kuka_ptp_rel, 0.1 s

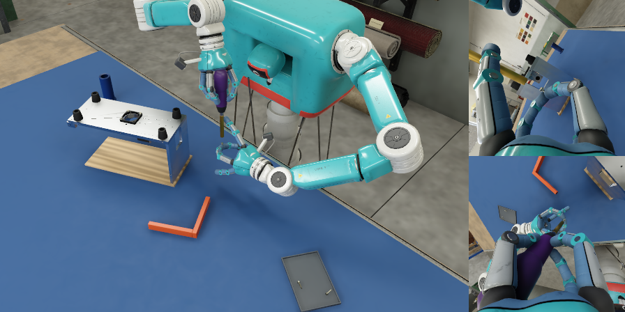R joints 102 18 -54 85 -92 87 65, 423 117 282, 15 37 -92, -89 -35 -29, 23, tips 0 -22 121, 16 0 118, 0 15 118, -20 0 120. L joints 57 67 -79 106 18 39 125, 429 119 127, 8 -100 0, -97 -8 -22, 0, tips 0 5 111, 85 0 117, 0 -4 111, -85 0 117. Torso joints 350. Base. Camera 1054 800 910, -53 -53 -66, -71 70 1

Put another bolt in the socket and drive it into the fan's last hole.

R: GRIP(8.3)
